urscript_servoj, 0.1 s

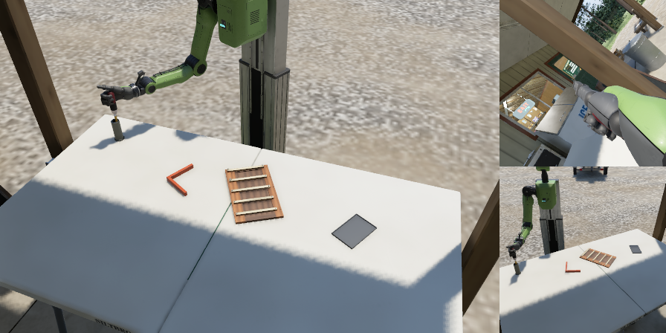R joints 10 8 85 -5 98, 662 -193 233, 81 58 1, 58 -81 0, 0, tips 65 96 80, 22 50 79, 5 48 79, -12 51 82. Torso joints 763. Base. Camera 1313 1361 1197, -53 -55 -65, -71 70 -1
servoj([0.1755, 0.1321, 1.4860, -0.0863, 1.7063])
rq_move(255)
set_thumb([0.065, 0.096, 0.080])
set_index([0.022, 0.050, 0.079])
set_middle([0.005, 0.048, 0.079])
set_ring([-0.012, 0.051, 0.082])
set_torso([0.763])
set_base([0.000, 0.000, 0.0000])

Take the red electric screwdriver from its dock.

servoj([0.1790, 0.1429, 1.6163, -0.2264, 1.7108])
set_thumb([0.064, 0.096, 0.080])
set_index([0.022, 0.050, 0.076])
set_middle([0.005, 0.047, 0.075])
set_ring([-0.012, 0.049, 0.079])
set_base([0.000, 0.000, 0.0005])
